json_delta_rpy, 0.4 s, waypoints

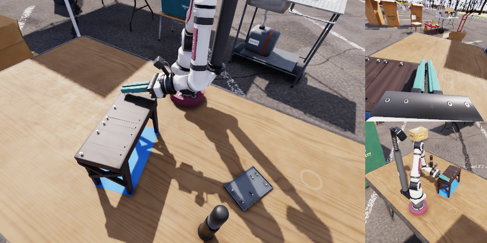R 302 -87 212, 33 -89 -30, -94 -35 0, 6. Camera 645 293 619, -59 -28 -76, -49 87 7

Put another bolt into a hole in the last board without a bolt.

{"arm": {"position": {"x": 0.1, "y": 1.2, "z": -4.8}, "rotation": {"roll": 0.0, "pitch": -0.4, "yaw": 0.0}, "grip": 0.04}}
